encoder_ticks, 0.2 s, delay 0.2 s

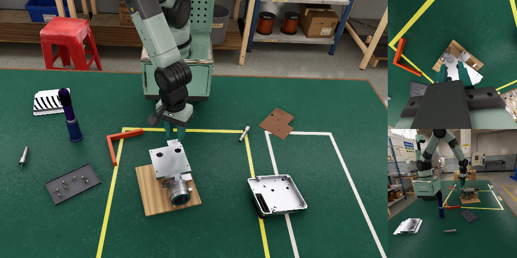R joints 28 41 40 122 -42 35 -113, 386 2 160, -6 4 -100, 44 90 1, 28. Camera 1090 14 869, -72 4 -70, 1 100 5
2372,2512,2500,3440,1573,2447,765,28

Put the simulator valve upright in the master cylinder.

2152,2406,2426,3480,1491,2401,1020,28
